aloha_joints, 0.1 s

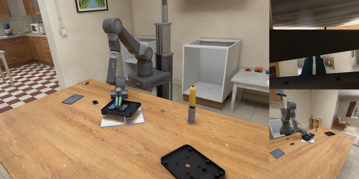R joints -22 59 100 140 55 13, 516 368 91, 54 78 -31, -83 56 0, 6. Torso joints 449. Base. Camera 930 1305 630, -46 -79 -40, -85 53 -8
[-0.393, 1.036, 1.752, 2.449, 0.967, 0.235, 0.06, 0.449, 0.000, 0.000, 0.000]

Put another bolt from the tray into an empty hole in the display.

[-0.392, 1.042, 1.752, 2.452, 0.973, 0.230, 0.03, 0.449, 0.000, 0.000, 0.000]
